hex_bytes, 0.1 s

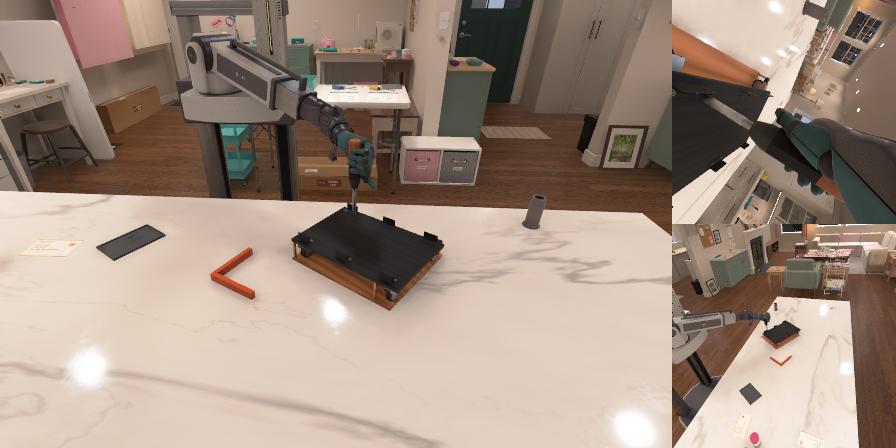R 39 371 842, -27 28 -92, 96 7 -26, 0, tips 66 96 78, 21 41 86, 5 33 79, -11 32 74, -28 39 72. Base. Camera 573, 0 52 86, 100 1 0

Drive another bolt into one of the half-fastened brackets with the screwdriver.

80A7FF80B800800800FFF800800800800800800800800800800800800800800800800800800
